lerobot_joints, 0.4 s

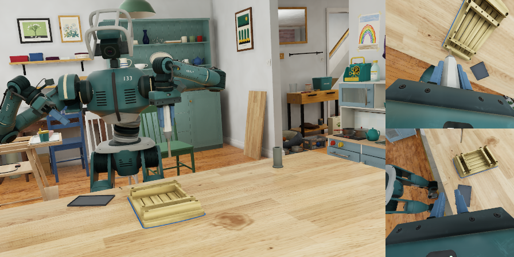R joints 42 52 -17 119 108 -94 140, 376 -173 298, 0 70 -71, 99 8 8, 24. L joints 92 44 -77 97 97 -104 -97, 466 206 269, -5 -3 -100, 48 -87 0, 30. Torso joints 378. Base. Camera 1716 162 447, -98 11 -16, 12 99 -8
{"right_j1.pos": 41.7, "right_j2.pos": 51.8, "right_j3.pos": -16.5, "right_j4.pos": 119.4, "right_j5.pos": 107.5, "right_j6.pos": -94.0, "right_j7.pos": 139.7, "right_grip.pos": 22, "left_j1.pos": 91.7, "left_j2.pos": 44.4, "left_j3.pos": -77.0, "left_j4.pos": 96.7, "left_j5.pos": 96.6, "left_j6.pos": -104.5, "left_j7.pos": -97.3, "left_grip.pos": 27, "t1.pos": 377.6, "forward.pos": 0.0, "left.pos": 0.0, "turn_left.pos": 0.0}

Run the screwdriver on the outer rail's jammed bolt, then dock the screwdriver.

{"right_j1.pos": 41.5, "right_j2.pos": 51.9, "right_j3.pos": -16.5, "right_j4.pos": 119.5, "right_j5.pos": 107.5, "right_j6.pos": -93.9, "right_j7.pos": 139.6, "right_grip.pos": 22, "left_j1.pos": 91.4, "left_j2.pos": 57.1, "left_j3.pos": -76.7, "left_j4.pos": 96.1, "left_j5.pos": 95.9, "left_j6.pos": -105.5, "left_j7.pos": -102.4, "left_grip.pos": 0, "t1.pos": 378.8, "forward.pos": 0.0, "left.pos": 0.1, "turn_left.pos": 0.0}
